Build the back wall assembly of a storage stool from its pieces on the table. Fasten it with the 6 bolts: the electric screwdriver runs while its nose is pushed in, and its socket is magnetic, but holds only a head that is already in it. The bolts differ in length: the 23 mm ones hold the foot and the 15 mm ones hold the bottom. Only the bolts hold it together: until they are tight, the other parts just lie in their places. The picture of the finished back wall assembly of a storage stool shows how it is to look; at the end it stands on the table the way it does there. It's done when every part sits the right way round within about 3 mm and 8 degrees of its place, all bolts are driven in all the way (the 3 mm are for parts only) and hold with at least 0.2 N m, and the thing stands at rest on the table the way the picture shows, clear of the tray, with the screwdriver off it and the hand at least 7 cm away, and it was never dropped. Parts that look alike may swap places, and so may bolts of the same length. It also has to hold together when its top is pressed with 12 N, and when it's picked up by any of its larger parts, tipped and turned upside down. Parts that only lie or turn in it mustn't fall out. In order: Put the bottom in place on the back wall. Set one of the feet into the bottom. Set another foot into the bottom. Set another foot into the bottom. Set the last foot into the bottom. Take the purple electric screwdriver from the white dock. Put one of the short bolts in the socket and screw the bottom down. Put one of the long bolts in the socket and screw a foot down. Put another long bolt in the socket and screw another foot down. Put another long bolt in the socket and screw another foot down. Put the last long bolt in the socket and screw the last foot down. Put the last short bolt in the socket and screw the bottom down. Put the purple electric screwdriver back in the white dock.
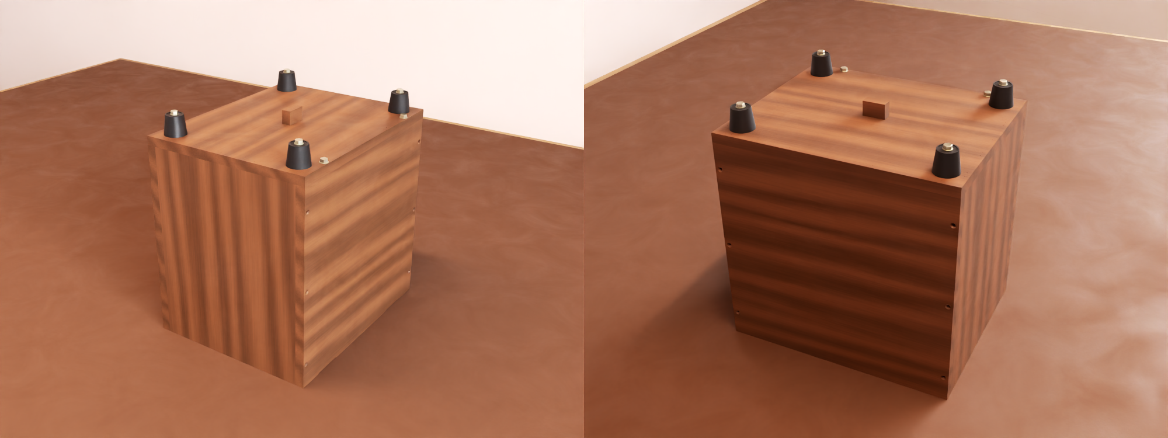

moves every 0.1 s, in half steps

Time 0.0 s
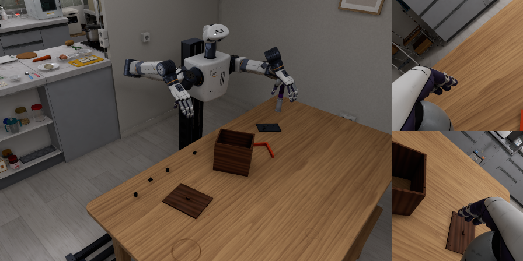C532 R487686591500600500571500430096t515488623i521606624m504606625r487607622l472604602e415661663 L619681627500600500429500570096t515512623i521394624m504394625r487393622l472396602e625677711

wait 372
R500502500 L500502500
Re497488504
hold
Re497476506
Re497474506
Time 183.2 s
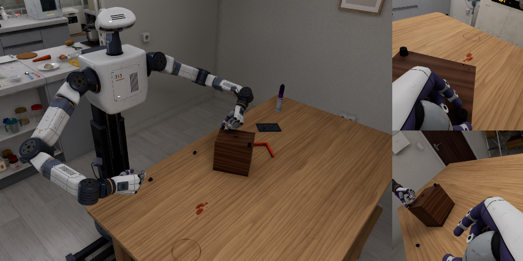C532 R446701488514534593599500485017t515524624i515569625m506544574r490541566l479539560e349684494 L542719608431571486480500598015t515474624i515433626m507456572r490459563l479461557e511682691

Li500499500r500500503l500500502
hold
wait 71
L498494501
L498488501
L498478501
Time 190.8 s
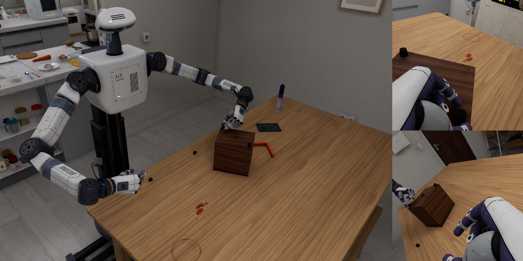C532 R446701488514534593599500485017t515524624i515569625m506544574r490541566l479539560e349684494 L542718608431571486480500598016t515474624i515432626m507456574r490459566l479461559e511681691

L495474498
L486472491501498497500
L474478484501494493500t500503500i500498500
L458488475503492489500
L440502468504488487500
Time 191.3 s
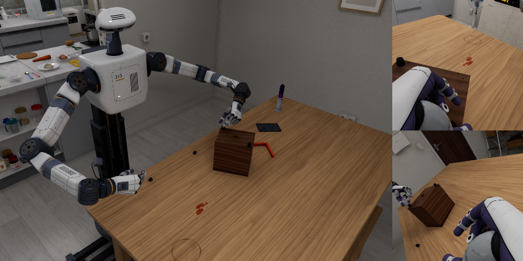C532 R446701488514534593599500485017t515524624i515569625m506544574r490541566l479539560e349684494 L537713605434574484477500597019t515476624i515430626m507456574r490459566l479461559e510677696

L424514458506484481500
L413524451507482478500
L406530450507482478500
L402532450507482478500
L402532450509482477500
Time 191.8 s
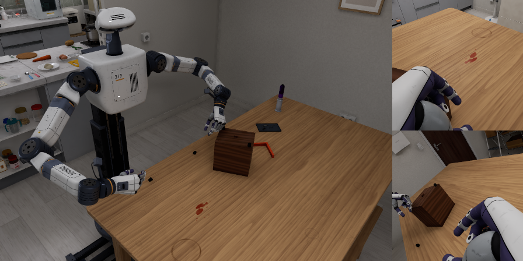C532 R446701488514534593599500485017t515524624i515569625m506544574r490541566l479539560e349684494 L517719594451585482463499593020t515477624i515430626m507456574r490459566l479461559e507670703

L400532446509482477500
L403532444509482477500
L408534444509482479500
L412534444511480478500
L412534444511480478500
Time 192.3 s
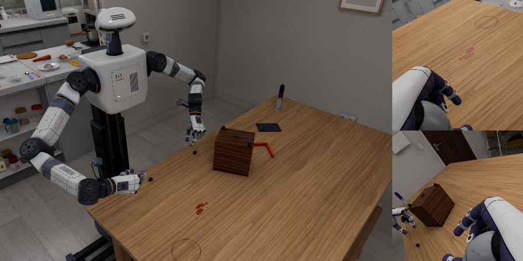C532 R446701488514534593599500485017t515524624i515569625m506544574r490541566l479539560e349684494 L494728580470594483449499586020t515477624i515430626m507456574r490459566l479461559e502692692

L410534443513480477500
L410536443514480479500
L411536443514482479500
L412538444517482480500
L412536444517482480500
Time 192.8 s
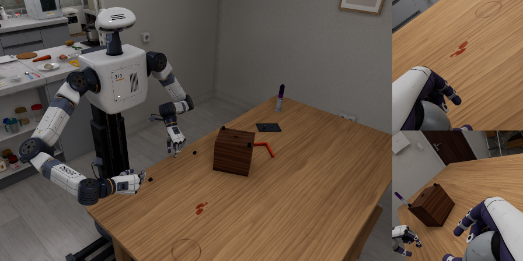C532 R446701488514534593599500485017t515524624i515569625m506544574r490541566l479539560e349684494 L472737567488599491436500576020t515477624i515430626m507456574r490459566l479461559e484719665

L410536445518482482500
L410536445516482483500
L417536449516484483500
L431540459513486486500
L446544470511490490500e453504450
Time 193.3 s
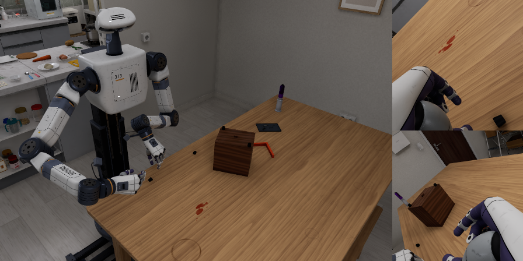C532 R446701488514534593599500485017t515524624i515569625m506544574r490541566l479539560e349684494 L454745555502600502426500567020t515477624i515430626m507456574r490459566l479461559e463728641

L466544482506494495500
L481536490503496496500
L491530496
L495520498
hold
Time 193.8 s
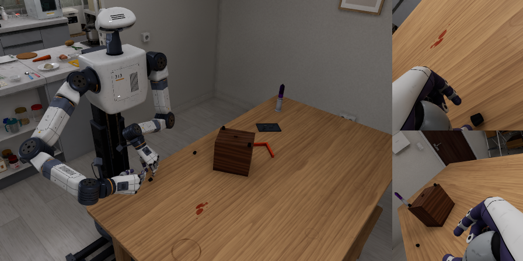C532 R446701488514534593599500485017t515524624i515569625m506544574r490541566l479539560e349684494 L447754552506600507423501563020t515477624i515430626m507456574r490459566l479461559e459728638

hold
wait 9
Lt500499500i500502500
L500504500t500497500i500504499
L499508498t501492499i501508498m500500498r500500498l500500498
L497518499t501491498i502509498m500500497r500500497l501500497
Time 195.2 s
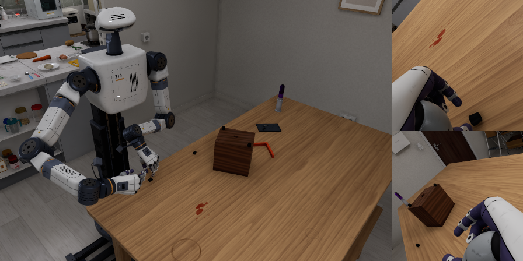C532 R446701488514534593599500485017t515524624i515569625m506544574r490541566l479539560e349684494 L447755552506600506423500564016t515475624i515433625m507456574r490459566l479461559e459728638

L496526500i501506499m500500497
L496532502t500496499i500504499m500500497r500500497l501499498
L497532499t499505502i499493502m500500503r500500502l500500502
L498530501m500501504r500500502l500501503
L497524499
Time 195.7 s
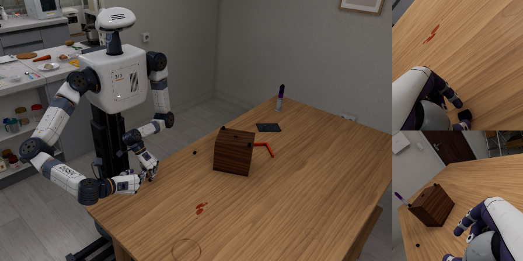C532 R446701488514534593599500485017t515524624i515569625m506544574r490541566l479539560e349684494 L446762552506600506423500564012t515472624i515434625m507457573r490459564l479461558e458728640

L498518501r500500502
L500510500
L502506499
hold
hold
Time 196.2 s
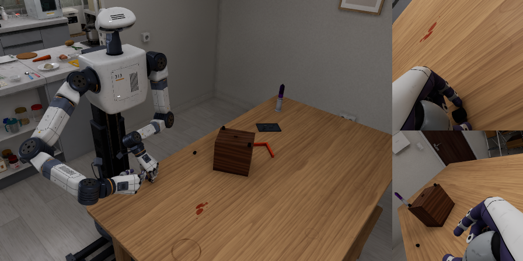C532 R446701488514534593599500485017t515524624i515569625m506544574r490541566l479539560e349684494 L446765552506600506423500564014t515474625i515433626m507457574r490460566l479461559e458728640

Lt500498500i499501500
Lt500494500i500505500
hold
Lt501496499
Lt501492498i501507498m500499498r500500498l500499499
Lt501490497i501509497m500500497r500500497l500500497
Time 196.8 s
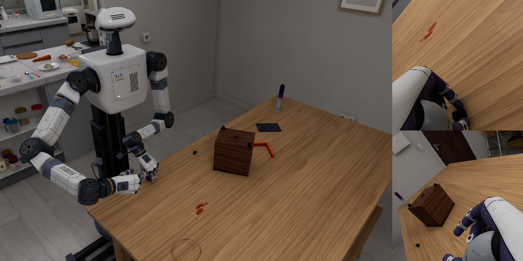C532 R446701488514534593599500485017t515524624i515569625m506544574r490541566l479539560e349684494 L446765551506600506423500564004t515467624i516439625m507456573r490459565l479461559e458728640

Lm500500497
Lm500500497r500500497l500500497
Lt500494498m500500497r500500497
Lm500500497l501499498
Lm500500497r500500497l501499498
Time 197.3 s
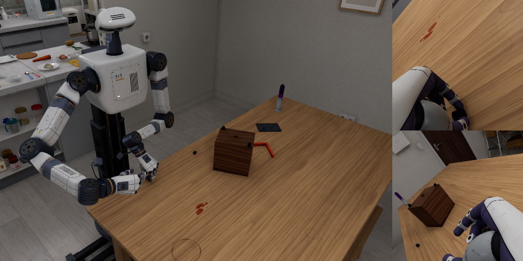C532 R446701488514534593599500485017t515524624i515569625m506544574r490541566l479539560e349684494 L446765551506600506423500564004t515466623i516440625m507457568r491460561l479460554e458728640

Lm500500497l500499498
Lm500500497r499500497l500500498
Lm500500497l500499498
Lt501493499m500499498r500499498
Lm500499498l500499499
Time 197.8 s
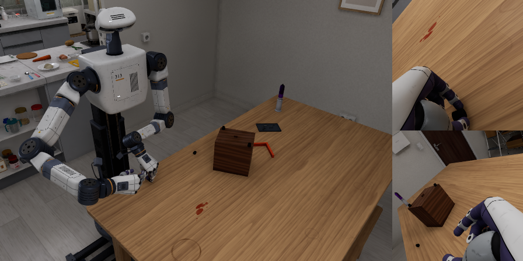C532 R446701488514534593599500485017t515524624i515569625m506544574r490541566l479539560e349684494 L446765551506600506423500564004t515466624i516440625m507456564r490459557l479459552e458728640

Lr500499499l499499499
Li501506499r500499499
Lt501494498i501505499
Lt501495499i501504499m500500501l501500501
Lt500497499i500503499m500500502r500500501
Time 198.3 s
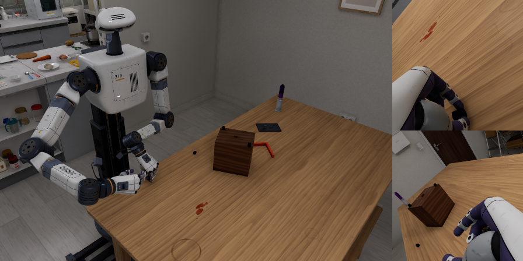C532 R446701488514534593599500485017t515524624i515569625m506544574r490541566l479539560e349684494 L446765551506600506423500564004t515466624i516439625m507455563r490458556l478458551e458728640

Lt501499499i500502499m500500503r500500502l501501502
Li500501500m499501503r500501503l500501503
Li500502499m499501503r500501503l500501503
Lt501494499i501506499
Lt500493498i501507498m500499499r499499499l500500499
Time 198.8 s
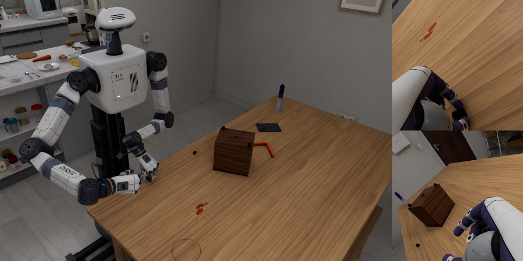C532 R446701488514534593599500485017t515524624i515569625m506544574r490541566l479539560e349684494 L446765551506600506423501564004t516466624i516439625m506457567r490459560l478459555e458728640

Ll500499498
Lm500499497r500499497
Lt500494499l500499498
hold
hold
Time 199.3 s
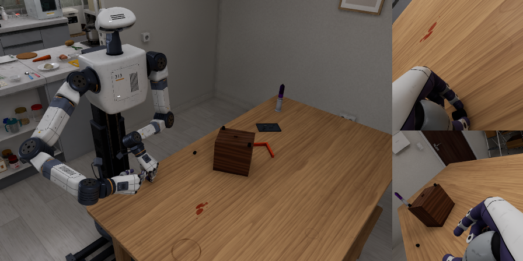C532 R446701488514534593599500485017t515524624i515569625m506544574r490541566l479539560e349684494 L446765551506600506423501564004t515466624i516440625m506455564r490458557l478458552e458728640

L500498500t500495499i500504499
L501494502t500496499m500500501r500500501l501501501
L500484500t500497499i500503499m500500502l501501502e505498493
L502474499i500503499m500501503r500500502
L511464494501498502500i500502499r500501502l500501502
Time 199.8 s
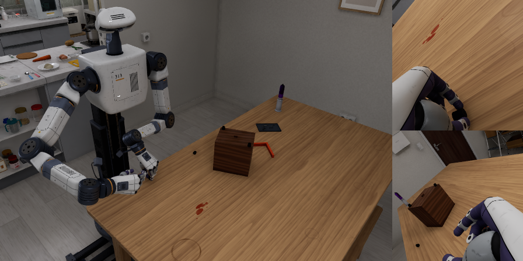C532 R446701488514534593599500485017t515524624i515569625m506544574r490541566l479539560e349684494 L446761551506600506423501563004t515467624i515439625m506456566r490458559l479459553e458728639

L523456492504496503500t500498499m500500502r500501502
L541448488505492504500m500500502r500501502l500501502
L559446483505490509500
L576442481504488512500t500498500i500502500m500500502e533490467
L587442481505486513500r500500501
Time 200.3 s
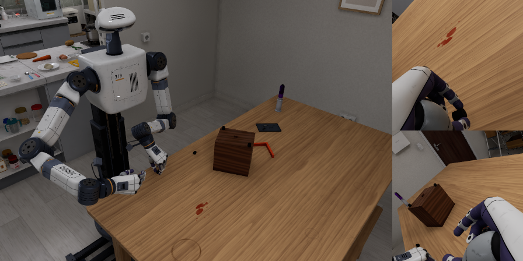C532 R446701488514534593599500485017t515524624i515569625m506544574r490541566l479539560e349684494 L460748548498600510418493557005t515467624i515439625m506456569r490459561l478460555e462727634

L593438483503486514500
L595434487501486515500
L597430488498486514500
L596434490498486514500l501500501
L597438492496486518500e551476469
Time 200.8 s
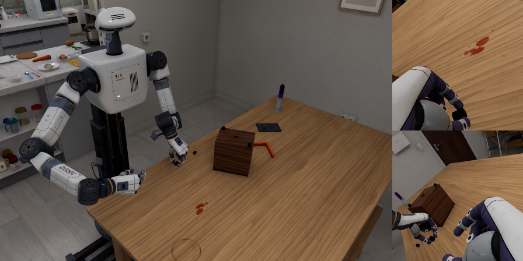C532 R446701488514534593599500485017t515524624i515569625m506544574r490541566l479539560e349684494 L483732545484598509414481547005t515467624i515439625m506456569r490459562l479460556e471723625

L600444493492486520500e577468483
L606448496488486520500e600458502
L610456503486486521500e606454521
L609460511483486523500e596456538
L605460515478486523500
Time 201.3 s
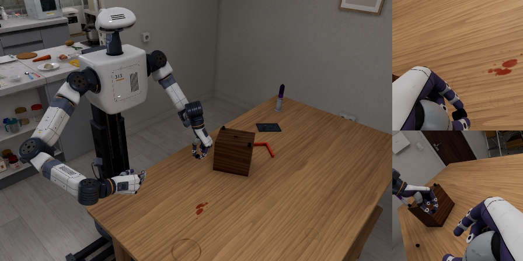C532 R446701488514534593599500485017t515524624i515569625m506544574r490541566l479539560e349684494 L508720545465594495413470539005t515467624i515439625m506456569r490459562l479460556e494713626

L602458519474486523500
L599460525471486522500
L599458530467486519500e519492537
L595458531465486519500
L591454536463486515500
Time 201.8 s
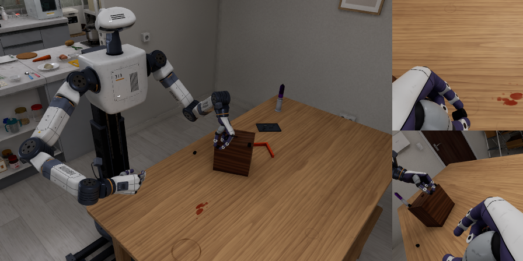C532 R446701488514534593599500485017t515524624i515569625m506544574r490541566l479539560e349684494 L532709550452581466415465538004t515467624i515439625m506456569r490459562l479460556e500710634

L586454543459486512500
L585454550458484511500
L586458557455482510500
L583464560454482506500
L579472565452482503500
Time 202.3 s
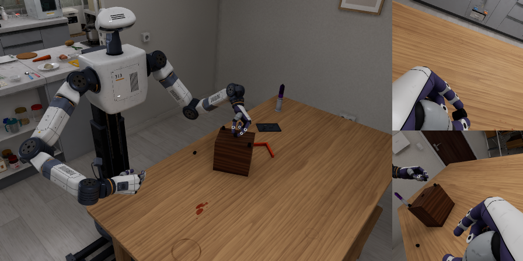C532 R446701488514534593599500485017t515524624i515569625m506544574r490541566l479539560e349684494 L553698562453557433412473538004t515467624i515439625m506456569r490459562l479460556e500711643

L571486571451480501500
L567502576450478499500
L561518583451474496500
L556530590450472495500
L548542592452472494500e436534495
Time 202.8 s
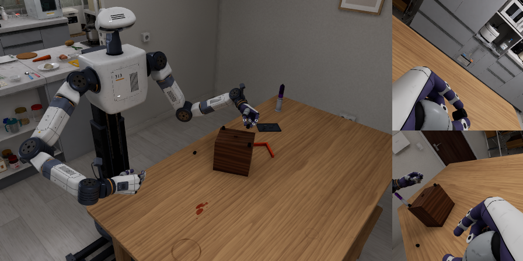C532 R446701488514534593599500485017t515524624i515569625m506544574r490541566l479539560e349684494 L570699582471524407404490528004t515467624i515439625m506456569r490459562l479460556e488719648

L543548590456472494500
L534554577462474493500e454520495
L525556561469478493500e466514509
L518554543478484496500
L511548526487492498500
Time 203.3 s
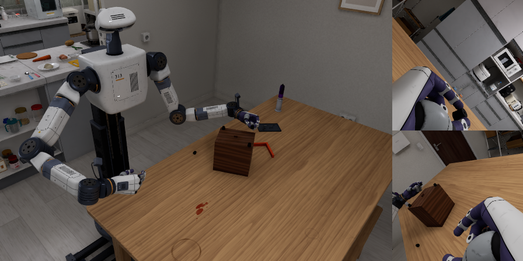C532 R446701488514534593599500485017t515524624i515569625m506544574r490541566l479539560e349684494 L577711598489498401401500511004t515467624i515439625m506456569r490459562l479460556e478724648

L508536511493496499500
L504524503
L500512500
L500504500
hold
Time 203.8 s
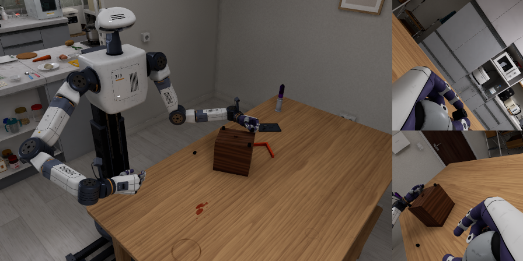C532 R446701488514534593599500485017t515524624i515569625m506544574r490541566l479539560e349684494 L578715599490496401401501510004t515467624i515439625m506456569r490459562l479460556e477724647

hold
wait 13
L500502500
L500506500
L499510503
L500514504
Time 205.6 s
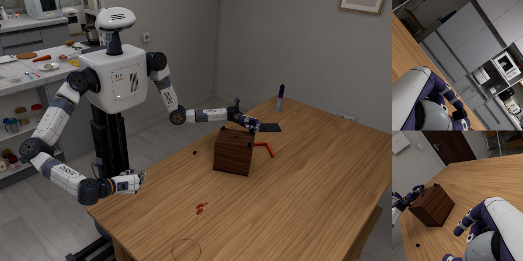C532 R446701488514534593599500485017t515524624i515569625m506544574r490541566l479539560e349684494 L578716599490496401401501510004t515467624i515439625m506456569r490459562l479460556e477724647

L502516504
L502514504
L501510502
L501506502
L500504500
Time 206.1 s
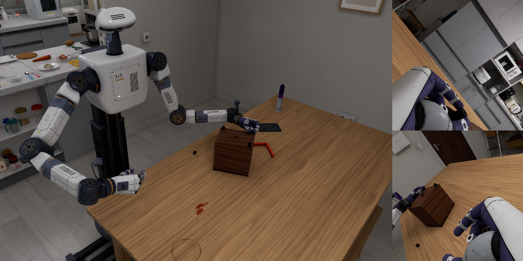C532 R446701488514534593599500485017t515524624i515569625m506544574r490541566l479539560e349684494 L578719599490496401401501510004t515467624i515439625m506456569r490459562l479460556e478724647

hold
hold
L498500501t500499500i500501500
Lt500502500i500498500
Lt500504500i500496500
Lt500507500i500493500m500500501r500500501
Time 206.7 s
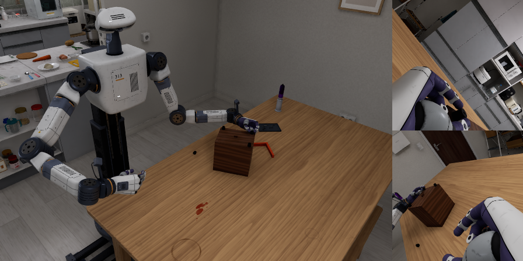C532 R446701488514534593599500485017t515524624i515569625m506544574r490541566l479539560e349684494 L578720600490496401401501510006t515468624i515438625m506456569r490459562l479460556e477724647

Lt500506500m500500503r500500502l500500502
Li500497500m500500503r500501503
Lm500500503l500501502
Lr500500502
Ll500500501
Lm500500501
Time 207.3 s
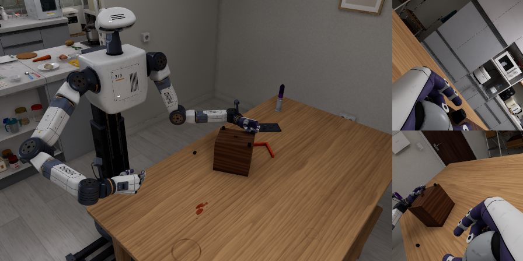C532 R446701488514534593599500485017t515524624i515569625m506544574r490541566l479539560e349684494 L578720600490496401401501510016t515474624i515432625m506456574r490460566l479461559e477724647

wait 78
L500498500
L500494500
L500488500
L501480497
L497470499503500501500
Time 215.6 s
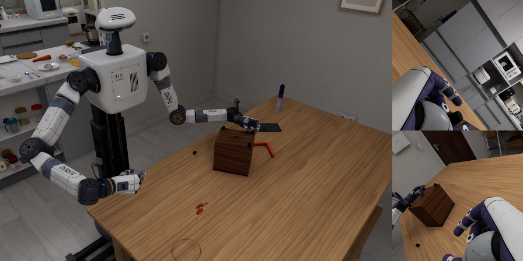C532 R446701488514534593599500485017t515524624i515569625m506544574r490541566l479539560e349684494 L578717599490496401401501510016t515474624i515432625m506456574r490460566l479461559e477724647

L488462502506500499500e488504533
L471458504512498498500e476506553
L451458505520498499500
L435456505526498498500
L421456505532498497500
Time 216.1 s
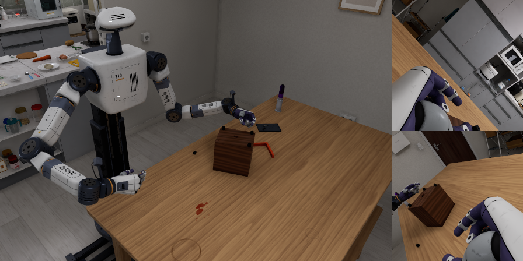C532 R446701488514534593599500485017t515524624i515569625m506544574r490541566l479539560e349684494 L572709600491507401400500509016t515474624i515432625m506456574r490460566l479461559e471725658

L418462502535498498500
L424468501533498499500
L440478502524498499500
L460486501515498499500
L478492500509500500500
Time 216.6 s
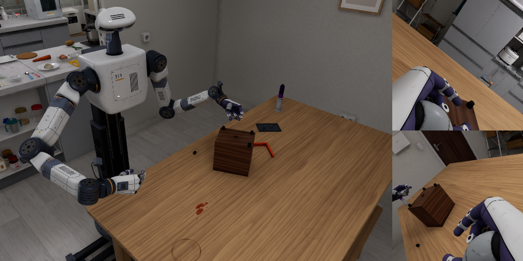C532 R446701488514534593599500485017t515524624i515569625m506544574r490541566l479539560e349684494 L553702601494533406400500506016t515474624i515432625m506456574r490460566l479461559e461725668

hold
hold
hold
L500500500
hold
B500501500
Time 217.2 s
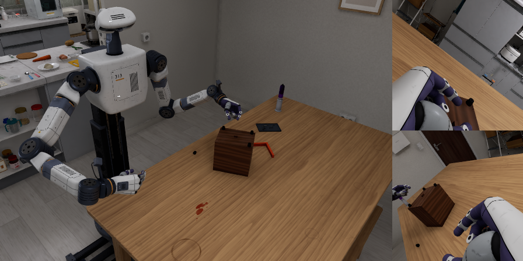C532 R446701488514534593599500485017t515524624i515569625m506544574r490541566l479539560e349684494 L552701601494535406400500507016t515474624i515432625m506456574r490460566l479461559e461725669

B500504499
B500510496
B499517494
B499523492
B500529490
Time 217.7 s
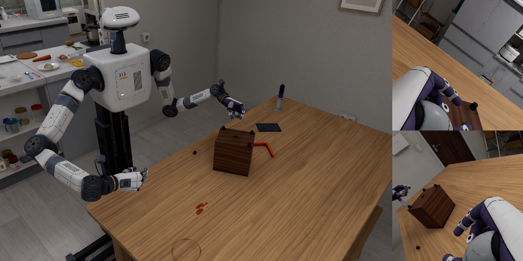C532 R448701493516534593599500483017t515524624i515569625m506544574r490541566l479539560e351684499 L557701604492535406400500509016t515474624i515432625m506456574r490460566l479461559e466725673

B500535488
B499541486
B498546484
B497550482
B496555480
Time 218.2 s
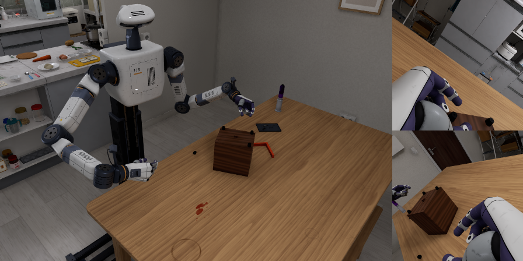C532 R457701508521534592597500477017t515524624i515569625m506544574r490541566l479539560e360684519 L572701612486535407401500514016t515474624i515432625m506456574r490460566l479461559e484725685

B495560479
B494563478
B493566477
B491568477
B489570476
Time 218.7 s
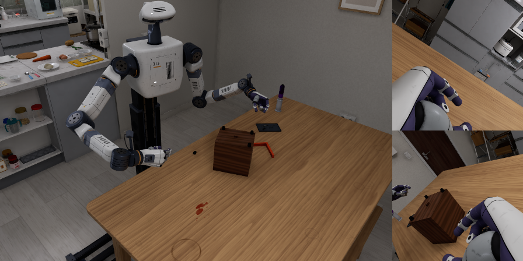C532 R470701531529534589595500469017t515524624i515569625m506544574r490541566l479539560e374684549 L594701625479535409403500523016t515474624i515432625m506456574r490460566l479461559e512725705

B489571475
B487573474
B485573474
B484572475
B483570475
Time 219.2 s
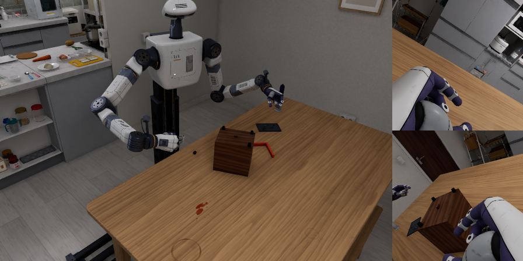C532 R484701558538534586592500460017t515524624i515569625m506544574r490541566l479539560e390684584 L616701640470534411405500532016t515474624i515432625m506456574r490460566l479461559e542725726

B482569475
B481567476
B480564477
B480561478
B481556479
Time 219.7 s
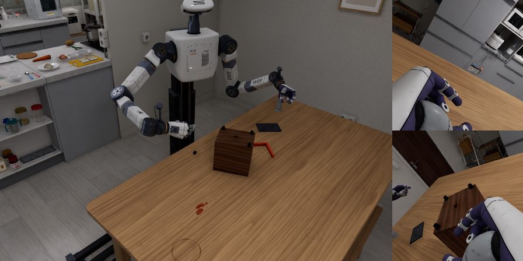C532 R497701584545534583588500452017t515524624i515569625m506544574r490541566l479539560e406684619 L635701654462534414408500540016t515474624i515432625m506456574r490460566l479461559e570725746

B481552481
B482548482
B484542484
B485537486
B486532488
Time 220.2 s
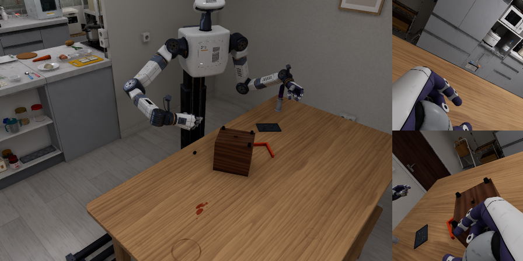C532 R505701602550534580585500447017t515524624i515569625m506544574r490541566l479539560e418684644 L648701664457534416411500546016t515474624i515432625m506456574r490460566l479461559e590725761

B488526490
B491521492
B493516494
B495510496
hold
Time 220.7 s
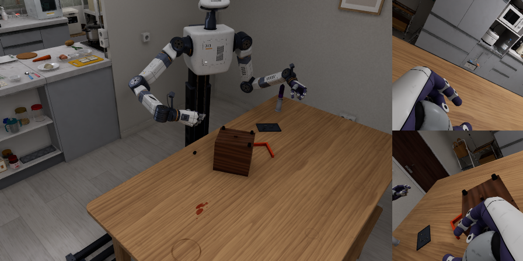C532 R509701609552534578584500445017t515524624i515569625m506544574r490541566l479539560e423684655 L653701668455534418412500548016t515474624i515432625m506456574r490460566l479461559e598725767

hold
hold
hold
hold
hold
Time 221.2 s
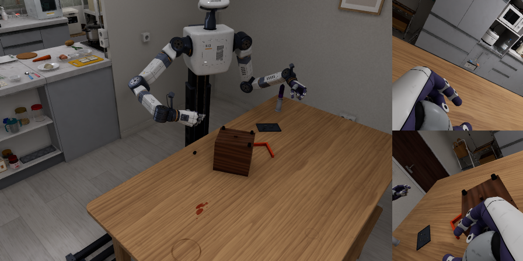C532 R508701609552534579584500445017t515524624i515569625m506544574r490541566l479539560e423684655 L653701667455534418412500548016t515474624i515432625m506456574r490460566l479461559e598725767

hold
hold
hold
hold
hold
hold
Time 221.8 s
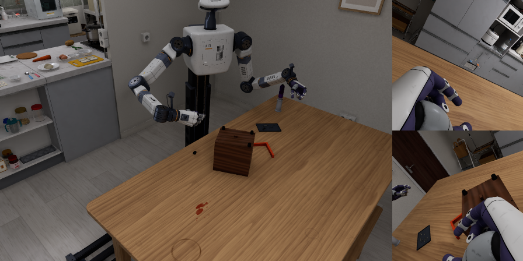C532 R508701609552534579584500445017t515524624i515569625m506544574r490541566l479539560e423684655 L653701667455534418412500548016t515474624i515432625m506456574r490460566l479461559e598725767

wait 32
Rt500499500i500502500
R494494501501502497500
R485488501499502494500
R471476504499506489500
R456462507500508482500
